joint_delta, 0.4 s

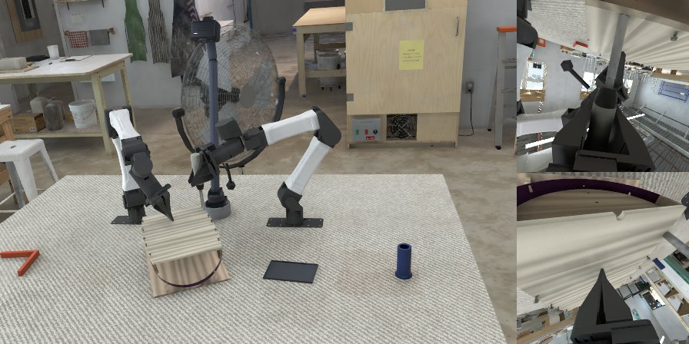R joints 35 -10 118 39 69 1, 284 -67 129, 21 59 -78, -68 66 31, 0. L joints 70 -35 136 6 103 4, 206 -5 221, 52 -80 -28, 84 55 0, 29. Camera 1657 535 852, -91 -20 -37, -18 98 -8

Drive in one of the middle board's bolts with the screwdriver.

L500500500500500500490
